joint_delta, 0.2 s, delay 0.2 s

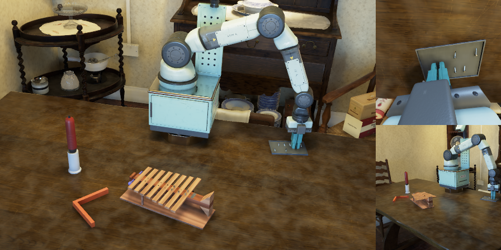R joints -92 61 0 95 0 23 77, -11 472 18, 1 1 -100, 25 -97 -1, 8. Camera 1684 339 1072, -84 -16 -51, -21 98 4

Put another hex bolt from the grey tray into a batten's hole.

R499503500500501497501497
